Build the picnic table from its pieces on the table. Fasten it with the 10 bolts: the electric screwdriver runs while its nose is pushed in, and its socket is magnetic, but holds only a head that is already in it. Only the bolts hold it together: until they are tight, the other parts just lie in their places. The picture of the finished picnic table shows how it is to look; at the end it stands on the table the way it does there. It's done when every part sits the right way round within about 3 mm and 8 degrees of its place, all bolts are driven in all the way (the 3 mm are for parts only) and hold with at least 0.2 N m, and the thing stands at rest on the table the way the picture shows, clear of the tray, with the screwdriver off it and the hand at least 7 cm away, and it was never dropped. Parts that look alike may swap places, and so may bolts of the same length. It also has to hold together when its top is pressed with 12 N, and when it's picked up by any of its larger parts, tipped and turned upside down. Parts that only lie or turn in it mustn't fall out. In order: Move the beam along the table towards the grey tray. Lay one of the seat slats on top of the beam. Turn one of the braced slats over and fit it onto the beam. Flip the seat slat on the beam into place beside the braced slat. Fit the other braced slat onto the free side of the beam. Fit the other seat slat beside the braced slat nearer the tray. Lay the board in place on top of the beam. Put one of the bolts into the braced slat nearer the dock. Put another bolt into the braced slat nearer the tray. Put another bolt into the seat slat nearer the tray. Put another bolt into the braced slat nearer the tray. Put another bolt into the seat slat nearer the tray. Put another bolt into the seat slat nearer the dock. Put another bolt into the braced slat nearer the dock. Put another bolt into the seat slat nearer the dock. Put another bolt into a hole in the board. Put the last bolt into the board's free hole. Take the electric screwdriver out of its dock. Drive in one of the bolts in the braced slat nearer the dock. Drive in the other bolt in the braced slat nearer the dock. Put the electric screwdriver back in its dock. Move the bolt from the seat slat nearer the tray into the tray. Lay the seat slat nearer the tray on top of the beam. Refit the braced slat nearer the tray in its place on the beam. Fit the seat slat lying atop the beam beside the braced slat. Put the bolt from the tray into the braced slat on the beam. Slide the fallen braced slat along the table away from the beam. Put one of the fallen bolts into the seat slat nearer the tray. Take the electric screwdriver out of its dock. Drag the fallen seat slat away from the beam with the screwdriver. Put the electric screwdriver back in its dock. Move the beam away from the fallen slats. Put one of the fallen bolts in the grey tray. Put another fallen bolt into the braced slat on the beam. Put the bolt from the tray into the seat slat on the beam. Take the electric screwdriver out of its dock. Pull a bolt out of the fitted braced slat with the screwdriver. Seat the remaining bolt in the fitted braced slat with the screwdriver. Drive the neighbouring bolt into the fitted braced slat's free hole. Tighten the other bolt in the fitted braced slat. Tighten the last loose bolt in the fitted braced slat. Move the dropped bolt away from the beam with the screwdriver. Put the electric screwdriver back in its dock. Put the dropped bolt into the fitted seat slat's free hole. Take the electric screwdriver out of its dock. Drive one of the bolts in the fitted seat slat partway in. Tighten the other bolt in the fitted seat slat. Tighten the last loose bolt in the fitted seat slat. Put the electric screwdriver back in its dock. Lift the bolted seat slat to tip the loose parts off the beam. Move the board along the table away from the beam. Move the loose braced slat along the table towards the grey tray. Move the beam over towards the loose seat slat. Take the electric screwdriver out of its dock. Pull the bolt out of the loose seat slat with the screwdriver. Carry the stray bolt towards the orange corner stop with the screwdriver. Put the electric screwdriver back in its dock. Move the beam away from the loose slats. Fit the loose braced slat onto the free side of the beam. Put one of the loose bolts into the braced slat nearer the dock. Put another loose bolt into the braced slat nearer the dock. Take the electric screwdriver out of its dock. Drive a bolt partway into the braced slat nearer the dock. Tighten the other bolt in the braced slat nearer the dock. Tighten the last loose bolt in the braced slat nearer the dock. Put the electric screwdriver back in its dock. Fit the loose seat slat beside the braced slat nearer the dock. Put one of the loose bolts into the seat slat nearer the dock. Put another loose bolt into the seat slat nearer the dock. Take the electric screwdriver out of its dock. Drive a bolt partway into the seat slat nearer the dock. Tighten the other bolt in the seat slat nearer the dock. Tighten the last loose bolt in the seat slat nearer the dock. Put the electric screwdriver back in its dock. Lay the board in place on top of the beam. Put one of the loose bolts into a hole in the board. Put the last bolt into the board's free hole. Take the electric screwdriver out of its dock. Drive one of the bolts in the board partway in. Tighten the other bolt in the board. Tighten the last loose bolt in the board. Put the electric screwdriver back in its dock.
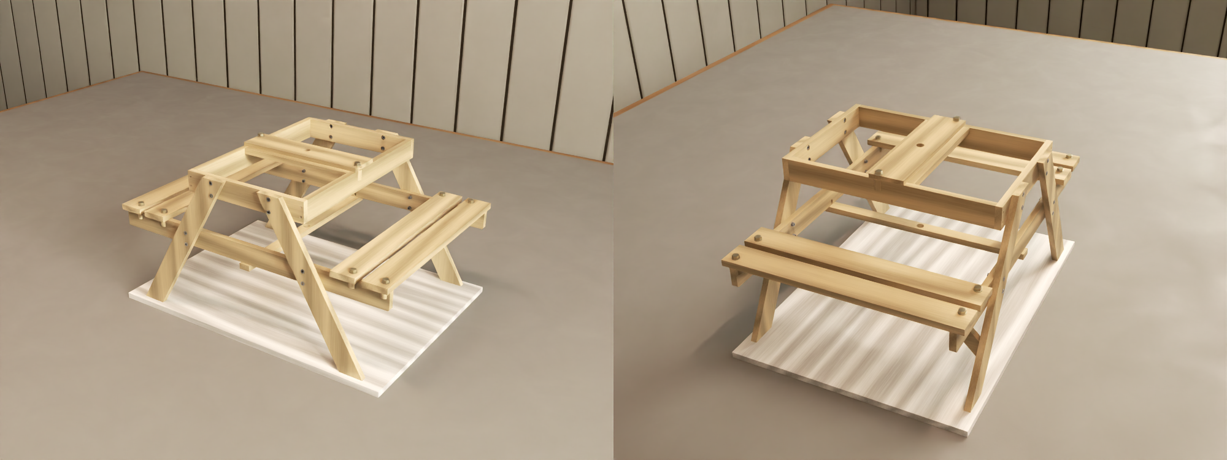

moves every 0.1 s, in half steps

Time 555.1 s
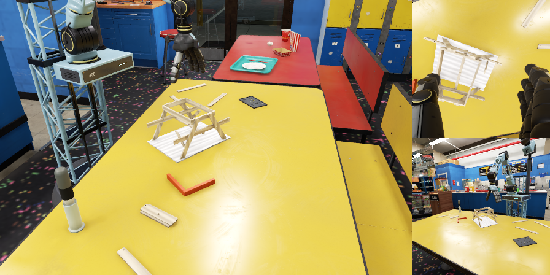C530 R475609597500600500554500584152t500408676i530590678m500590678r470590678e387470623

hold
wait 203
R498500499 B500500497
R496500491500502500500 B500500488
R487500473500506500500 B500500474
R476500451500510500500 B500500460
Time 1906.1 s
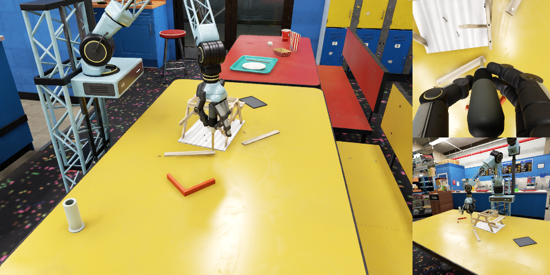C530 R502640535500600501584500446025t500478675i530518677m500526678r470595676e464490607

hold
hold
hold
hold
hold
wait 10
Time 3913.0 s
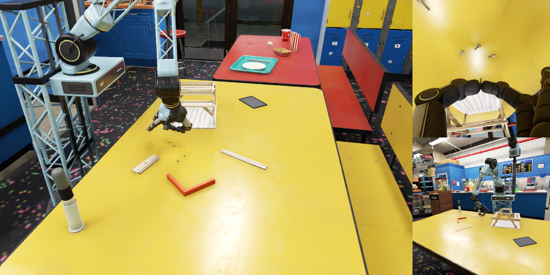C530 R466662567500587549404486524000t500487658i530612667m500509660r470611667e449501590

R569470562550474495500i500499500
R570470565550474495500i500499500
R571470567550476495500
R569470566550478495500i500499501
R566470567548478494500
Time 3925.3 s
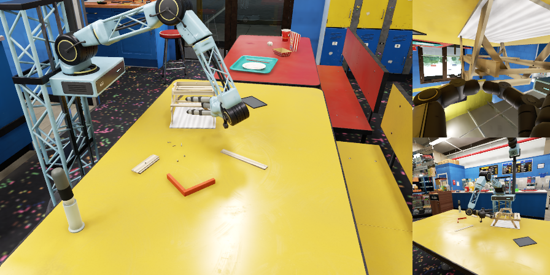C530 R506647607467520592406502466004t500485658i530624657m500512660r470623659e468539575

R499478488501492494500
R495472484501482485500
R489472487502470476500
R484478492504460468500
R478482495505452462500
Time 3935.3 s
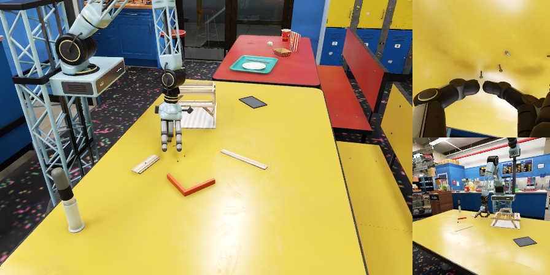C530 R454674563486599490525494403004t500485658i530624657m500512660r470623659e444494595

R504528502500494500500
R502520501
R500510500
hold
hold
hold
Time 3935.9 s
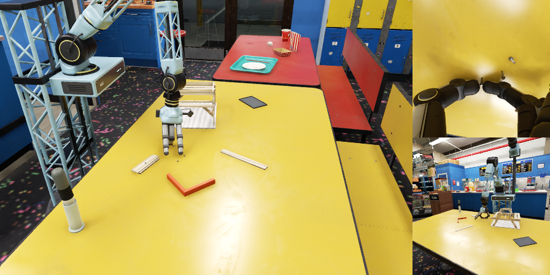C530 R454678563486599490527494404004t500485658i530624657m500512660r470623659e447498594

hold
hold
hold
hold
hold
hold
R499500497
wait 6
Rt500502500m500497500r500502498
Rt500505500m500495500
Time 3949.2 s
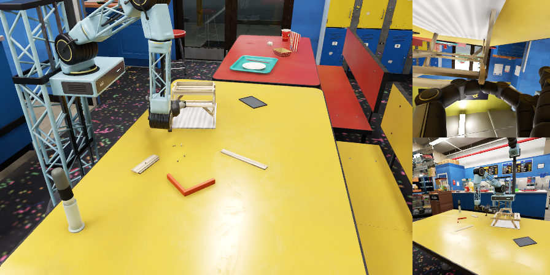C530 R456649608505517598400506504000t500487658i530610668m500509660r470614666e450523551

hold
Rt500501499m500499499r500501499
Rt500499500i500502499m500501500
Ri500503498m500502500r500502498
Rt500498500m500503500r500504497
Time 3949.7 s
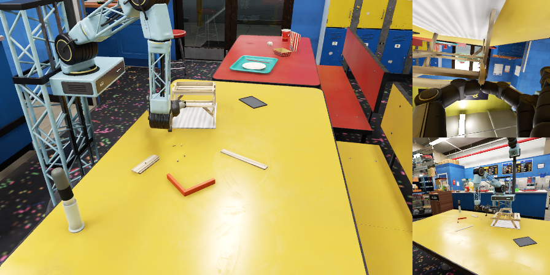C530 R456649608505517598400506504000t500487658i530612667m500510660r470612668e450522550

Ri500505496m500503500r500507495
Rt500499500i500508494r500509493
Ri500509493r500509492
Ri500507494
Ri500504496r500505496
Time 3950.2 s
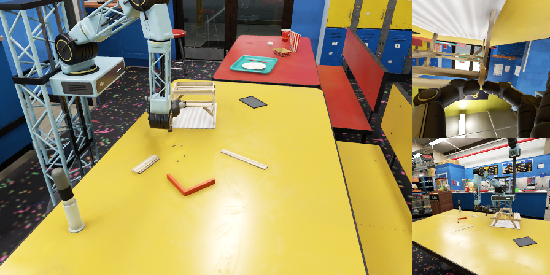C530 R456649608505517598400506504004t500485658i530622659m500512660r470619662e450522550

Ri500503497
hold
Rr500505496
hold
Rr500502498
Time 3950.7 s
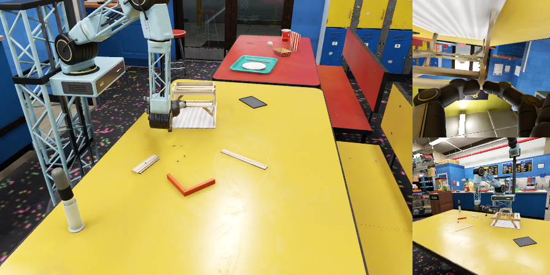C530 R456649608505517598400506504004t500485658i530624657m500512660r470624658e450522550

hold
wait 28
R501496498
R499490497
R499486497
R498486495
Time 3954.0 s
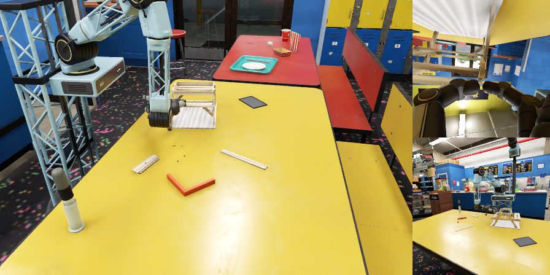C530 R456647608505517598400506504004t500485658i530624657m500512660r470625657e449521550

R498484490
R499480488
R499478488
R501482489
R501488494
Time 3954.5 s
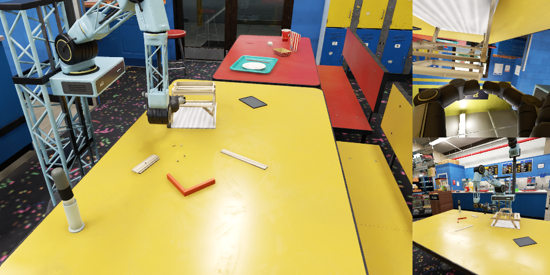C530 R455642605505517598400506504004t500485658i530624657m500512660r470625657e446516551

hold
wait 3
R500500500m500501501
Rt500492507i500496503m500508507
Rt500471520i500486511m500530519
Rt500445522i500475517m500557520
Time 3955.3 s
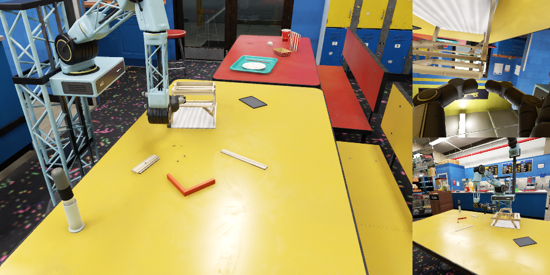C530 R455642605505517598400506504021t500478665i530620661m500522669r470625657e445516551

Rt500437513i500472517m500566510
Rt500451502i500478512m500548500
Rt500471497m500525496
Rt500484495i500495502
Rt500492497
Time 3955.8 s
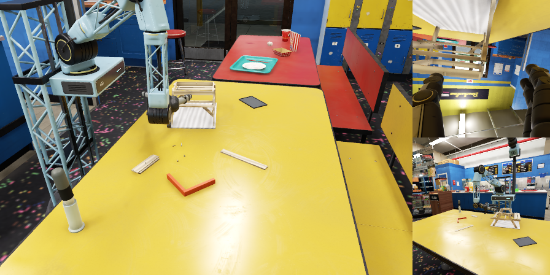C530 R455642605505517598400506504152t500413678i530591678m500588679r470625657e445516551

hold
hold
hold
hold
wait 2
R498498492498498499500t500504500i500496500m500497500
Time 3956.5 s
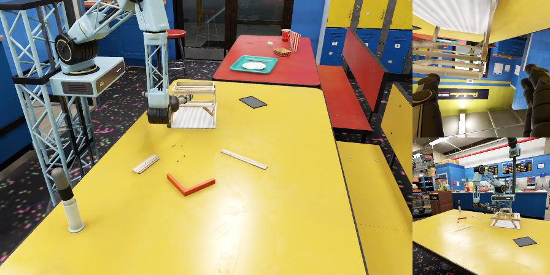C530 R455642605505517598400506504152t500407676i530590678m500590678r470625657e445516551

R493496478497494496500t500508500i500492500m500493500
R488492459494488490500t500510500i500490500m500490500
R480488440491482484500t500510499i500490499m500490499
R474484422489476478500t500509499i500490499m500490499
R468482411488472476500t500508500i500490500m500490500
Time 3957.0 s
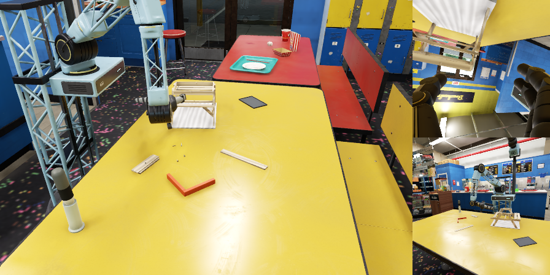C530 R450639589493524597403520488129t500422676i530574678m500574678r470625657e441511549

R467482405488472476500t500506500i500490500m500490500
R465482404488470476500t500506500i500489500m500489500
R466484407486470475500t500507500i500489500m500489500
R469484409485470476500t500508500i500489500m500489500
R469482406485470476500t500508500i500489500m500489500
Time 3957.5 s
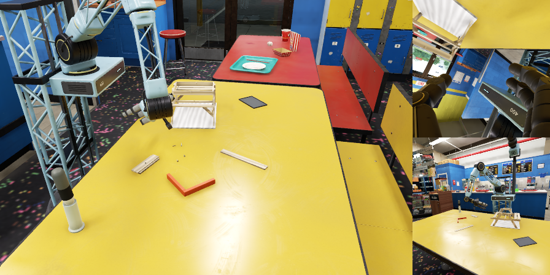C530 R441635564476540588417538460104t500431676i530558678m500558678r470625657e433504547

R467482405488470476500t500509500i500488500m500488500
R466480407488470476500t500509500i500488500m500488500
R467480410486470475500t500510499i500489500m500489500
R467478410486470475500t500510499i500495500m500495500
R466478411485470476500t500510500i500496500m500496500
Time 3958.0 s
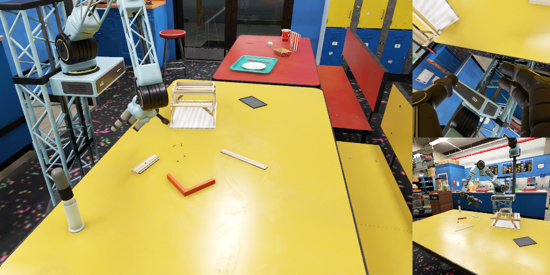C530 R431630538465557575441549436077t500444676i530544678m500544678r470625657e424497546

R468478408485470476500t500510500
R469478406486470475500t500511500
R467482405486470475500t500504500i500496500m500495500r500499501
R466486407485470476500t500512498i500489498m500489498r500494505
R465484409485470476500t500520496i500483497m500483496r500493506
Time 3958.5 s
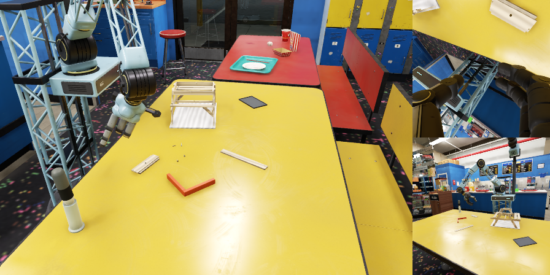C530 R423625513463574557473550418055t500457675i530536677m500536677r470622660e414491545

R463482408485470474500t500502500i500503500m500503500r500501499
R461482407485472474500
R462482405485472476500i500511502
R466482407485470476500
R466482411485470474500
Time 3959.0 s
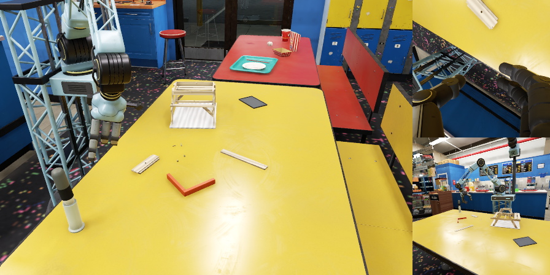C530 R413621487470588538508542409060t500457676i530541678m500541678r470624657e403485543

R463480412485472474500
R463480408485472474500
R466484407486472475500
R465484409485472476500e445494480
R465482409484472475500
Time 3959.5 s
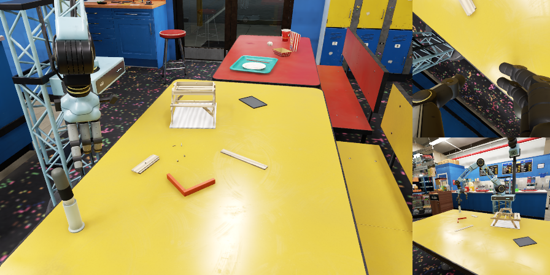C530 R404616462484597520540525412061t500457676i530541678m500541678r470624657e390483539

R462482409485472474500
R463484408485472474500
R462488405486472475500
R467494417487476477500
R474500434490482481500
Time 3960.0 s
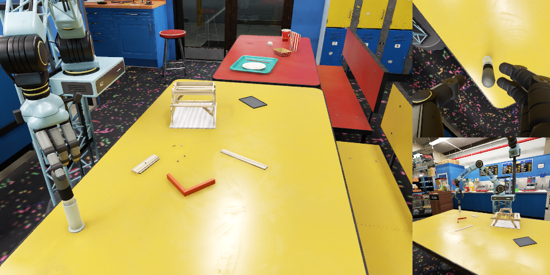C530 R395613439501600508563505422061t500457676i530541678m500541678r470624657e375484531

R484504458493488487500
R492508477495494493500
R498508492497498496500
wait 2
R500500500
hold
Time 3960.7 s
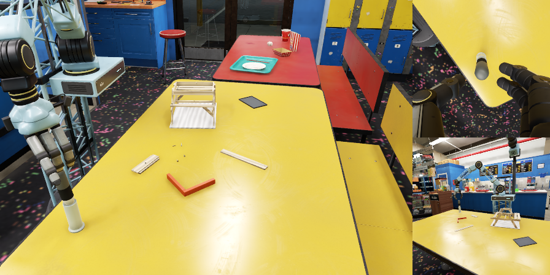C530 R393614433508600505568498426061t500457676i530541678m500541678r470624657e371486528

hold
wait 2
R499506502
R500516500
R500534500
R500554500
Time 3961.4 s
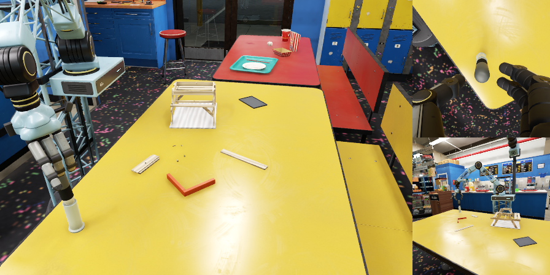C530 R393620433508600505567498426061t500457676i530541678m500541678r470624657e371488526

R501568498497500501500
R501572498
R500568500
R499560502
R501550503
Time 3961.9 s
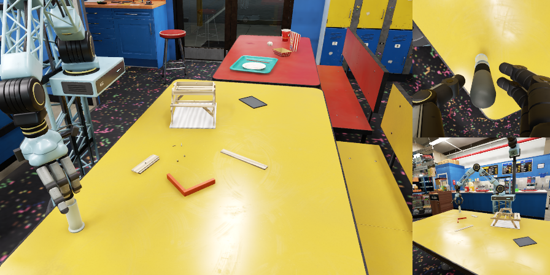C530 R393636432507600504567498426061t500457676i530541678m500541678r470624657e373495519

R502540501
R500532500
R500522500
R500512500
hold
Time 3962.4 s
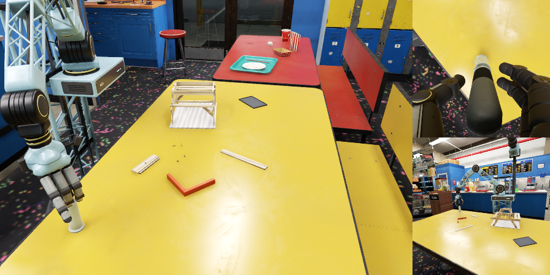C530 R393644432507600504567498426061t500457676i530541678m500541678r470624657e373499515

hold
hold
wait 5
R501502503499500502500
Rt500503500i500496500m500497500
Rt500505500i500495500m500495500
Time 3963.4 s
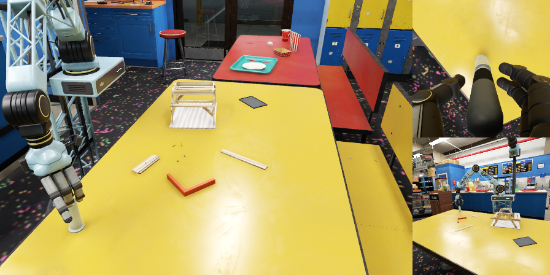C530 R393644433506600503567498426059t500458676i530540678m500540678r470624657e374499516

Ri500495500
Rt500505500i500495500m500495500
Rt500505500i500495500m500495500
Rt500505500i500495500m500495500
Rt500505500i500495500m500495500
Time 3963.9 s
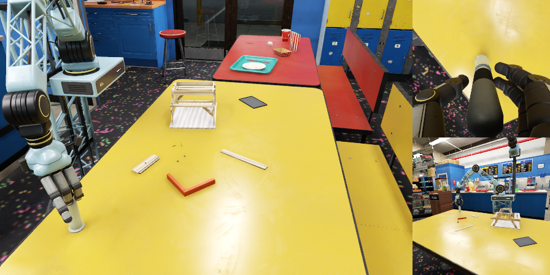C530 R393644433506600503567498426045t500464676i530532678m500532678r470624657e374499516

Rt500505500i500495500m500495500
Rt500505500i500495500m500495500
Rt500505500i500495500m500495500
Rt500504500i500495500m500495500
Rt500504500i500495500m500501500
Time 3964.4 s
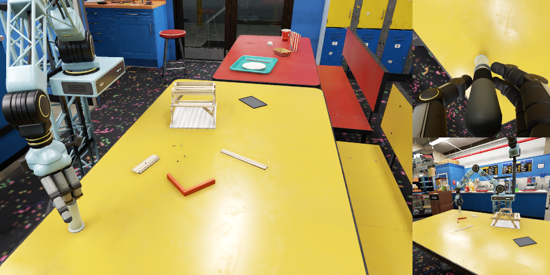C530 R393644433506600503567498426034t500471676i530526678m500528678r470624657e374499516

Rt500504500i500495500m500501500
Rt500504500i500495500
Rt500504500i500495500
Rt500504500i500495500
Rt500501500i500499500m500499500
Rt500509497i500492497m500491498r500497503
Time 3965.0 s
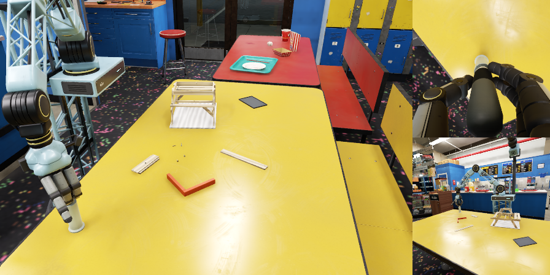C530 R393644433506600503567498426030t500475676i530520679m500529678r470624657e374499516

Rt500518493i500485494m500483495r500493506
Rt500525489i500479491m500479493
Rr500492506
Rt500524490i500480492m500478493r500492506
Rt500524490r500492506
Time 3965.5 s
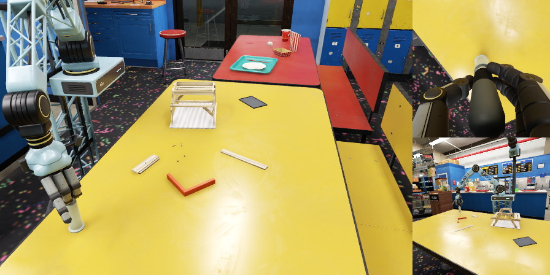C530 R393645433506600503567498426026t500478675i530518678m500527678r470615665e374499516

Rr500492505
Rr500492505
Rr500493504
Rr500492504
hold
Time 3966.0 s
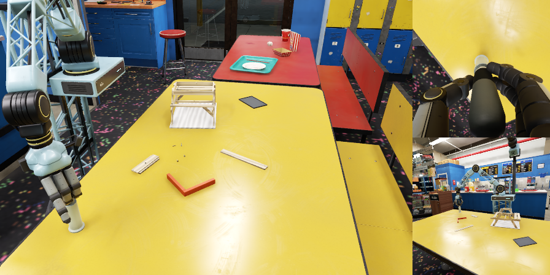C530 R393645433506600503567498426026t500478675i530518678m500527678r470601673e374499516

Rr500494503
Rm500478492r500494503
hold
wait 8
R499494502
R501490503
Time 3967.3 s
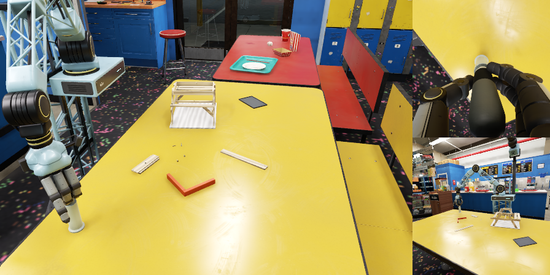C530 R393644433506600503567498426025t500478675i530518678m500527678r470595676e374498516

R499476502
R499462502
R500444500
R501434498
R501422498
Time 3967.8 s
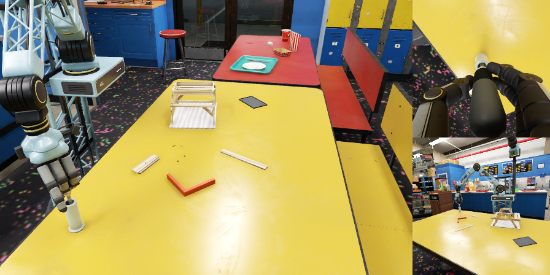C530 R393633433506600503567498426025t500478675i530518678m500527678r470595676e373493521

R501416503
R504420514
R509434530502498501500
R516456551502494501500
R523472567502492501500
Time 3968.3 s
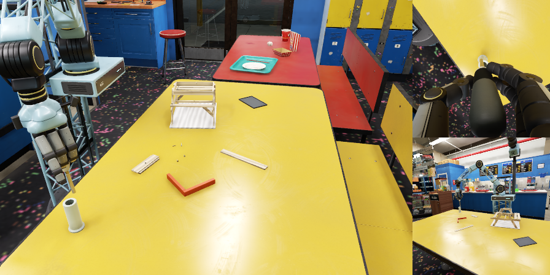C530 R395616439506600503569498428025t500478675i530518678m500527678r470595677e373483532

R532484585502492501500
R537492592502492501500
R537496597499490502500
R538496598501490503500
R538494599502490501500
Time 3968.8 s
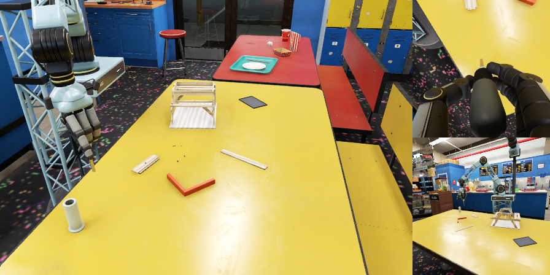C530 R404614464504600503575499434025t500478675i530518678m500527678r470595677e375473548

R536494599502490501500
R534494598502490501500t500523490
R537496597502490501500
R537496597502490501500
R534496598499490502500
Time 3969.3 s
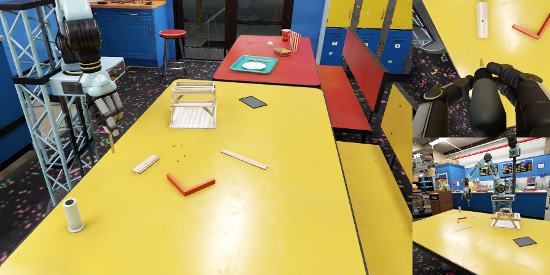C530 R414613490503600504581500441025t500478675i530518678m500527678r470595677e375466564

R534494598499490502500
R534494598502492501500
R533496595502492501500
R533498595502490501500
R535496596500490500500
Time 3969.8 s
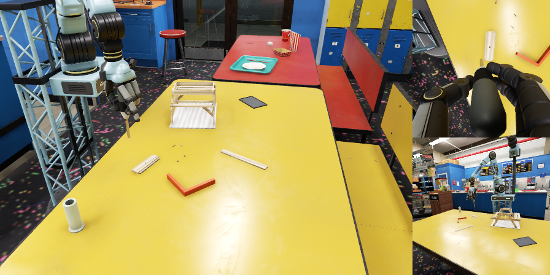C530 R423613517501600503586501448025t500478675i530518678m500527678r470595677e374461579

R536496594500490500500
R538496595500490500500
R538496595502490501500
R538496598502490501500
R537494597500490500500
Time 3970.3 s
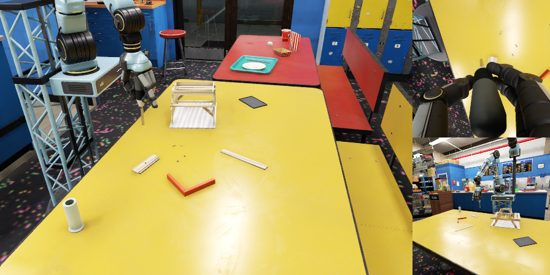C530 R432612540500600502590501456025t500478675i530518678m500527678r470595677e372459591

R535494596501490498500
R534496593501490498500
R533496590500490500500
R534498593500490500500
R534498598503490499500
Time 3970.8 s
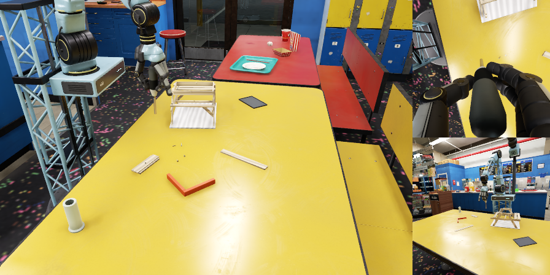C530 R442612568499600500594501465025t500478675i530518678m500526678r470595677e371458599

R534498598503490499500
R535500596501490498500m500478492
R538500595501490498500
R536500590500490500500
R530504580500492500500
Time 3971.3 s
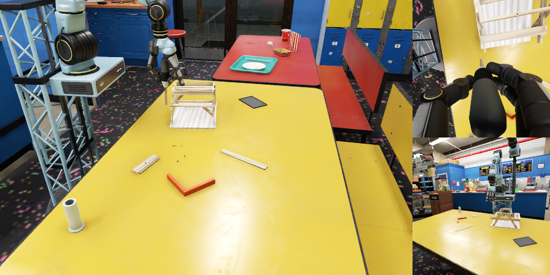C530 R452612594499600499597500475025t500478675i530518678m500526678r470595677e374458602

R520510560503494499500e525504491
R513512539
R508512515
R503510506
hold
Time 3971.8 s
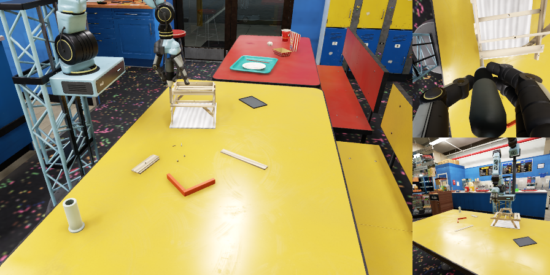C530 R455616604500600500597500477025t500478675i530518678m500526678r470595677e380459600

hold
hold
hold
hold
hold
hold
hold
hold
hold
hold
hold
hold
hold
hold
hold
hold
hold
hold
hold
hold
hold
Rm500477492
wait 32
R500498504
R499500511499498497500
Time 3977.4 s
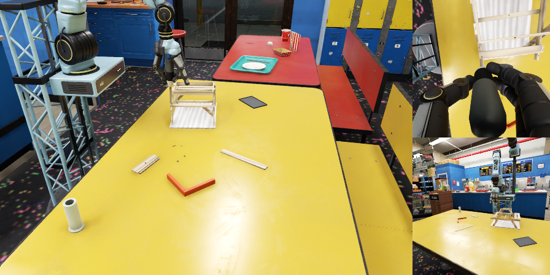C530 R455616604500600500597500477025t500478675i530518678m500526678r470595677e380459600

R499500515500498496500
R499498515500500496500
R499496515
R500496513499500497500
R500498509
